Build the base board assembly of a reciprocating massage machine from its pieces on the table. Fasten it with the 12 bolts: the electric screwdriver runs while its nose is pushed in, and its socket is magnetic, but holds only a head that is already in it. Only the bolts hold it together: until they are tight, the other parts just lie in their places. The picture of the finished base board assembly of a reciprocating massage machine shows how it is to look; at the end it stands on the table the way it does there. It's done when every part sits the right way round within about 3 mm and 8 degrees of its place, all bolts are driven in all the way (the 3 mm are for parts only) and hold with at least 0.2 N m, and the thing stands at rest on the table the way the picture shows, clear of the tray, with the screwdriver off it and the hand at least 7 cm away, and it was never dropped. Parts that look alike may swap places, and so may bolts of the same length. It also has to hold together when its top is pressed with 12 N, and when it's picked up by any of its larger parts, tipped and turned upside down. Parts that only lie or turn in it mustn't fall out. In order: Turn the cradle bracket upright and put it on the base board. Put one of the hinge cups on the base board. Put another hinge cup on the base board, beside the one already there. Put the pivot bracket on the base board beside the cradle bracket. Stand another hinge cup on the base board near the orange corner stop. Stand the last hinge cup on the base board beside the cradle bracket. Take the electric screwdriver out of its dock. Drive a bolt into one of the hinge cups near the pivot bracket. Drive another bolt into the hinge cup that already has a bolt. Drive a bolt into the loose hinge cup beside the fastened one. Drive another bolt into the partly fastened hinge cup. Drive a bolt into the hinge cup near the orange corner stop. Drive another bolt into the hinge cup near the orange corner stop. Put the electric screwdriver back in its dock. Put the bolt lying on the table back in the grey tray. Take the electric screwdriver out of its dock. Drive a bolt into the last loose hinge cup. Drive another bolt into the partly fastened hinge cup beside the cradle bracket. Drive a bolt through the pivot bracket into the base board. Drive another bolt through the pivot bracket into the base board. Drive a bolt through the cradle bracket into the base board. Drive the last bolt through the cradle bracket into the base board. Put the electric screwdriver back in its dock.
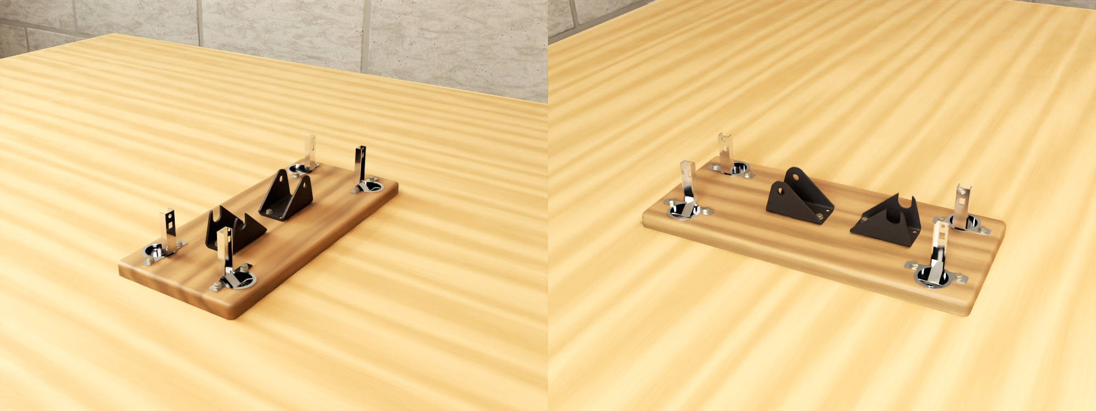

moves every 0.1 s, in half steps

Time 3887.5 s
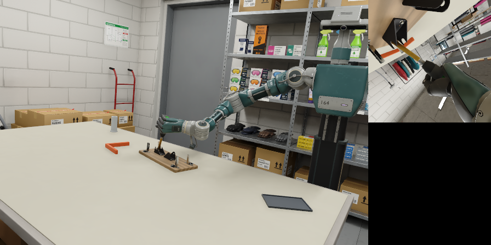C511 R475563588434473570425522438000t535565602i520539566m505538566r490535560l477534557e572538629

R502444504497500499500e488464514
R500450504
R501460502497500499500
R503476501
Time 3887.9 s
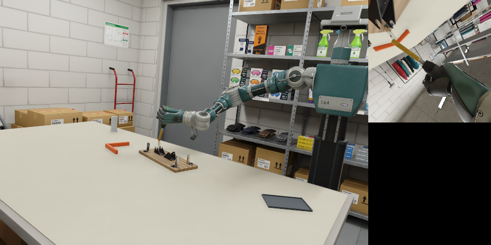C511 R474553589434474570425522437000t535565602i520539566m505538566r490535560l477534557e570531632

Rr499509496
Ri501507490
hold
hold
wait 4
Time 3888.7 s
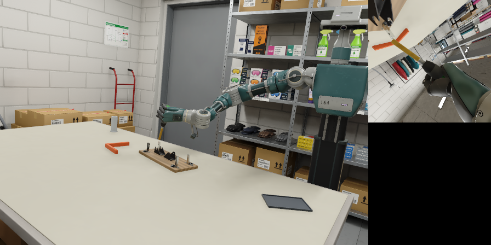C511 R474552589434474570425522437000t535565602i520539566m506538566r491535560l477534557e570530633

Re508518499
Re519540498
Re526554495
Re529558492
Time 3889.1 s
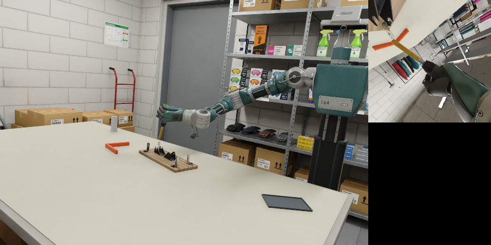C511 R474552589434474570425521437000t535565602i520539566m506538566r491535560l477534557e573537632

Re533562486
Re534564479
Re537564474
Re536562467
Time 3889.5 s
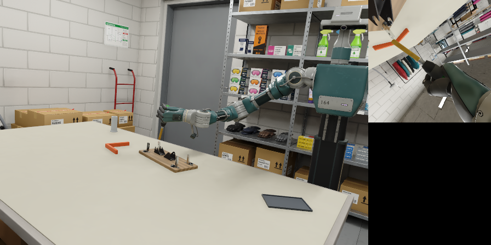C511 R474552589434475571425522438000t535565602i520539566m506538566r491535560l477534557e581551628

Re537560460
Re537558454
Re532548454
hold
